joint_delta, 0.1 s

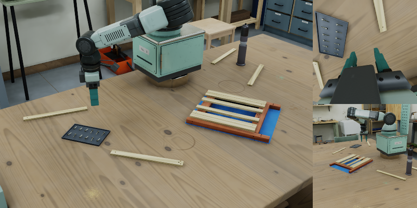R joints 25 79 -69 116 89 67 -24, 114 -437 86, 0 0 -100, -90 43 0, 50. Camera 1258 -960 778, -71 50 -50, 58 82 0

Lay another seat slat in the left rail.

R582516497428484508460500
